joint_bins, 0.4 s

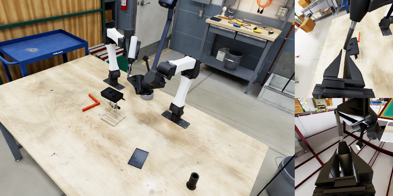R joints 70 -19 108 -13 113 -16, 271 61 426, 67 71 21, -69 70 -18, 36. L joints 6 -13 96 58 34 97, 327 107 349, 26 -86 -44, -85 1 -53, 11. Camera 1019 725 921, -65 -46 -60, -63 77 9

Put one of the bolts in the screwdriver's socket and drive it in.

128 127 124 140 126 128 87 122 130 124 140 124 113 40
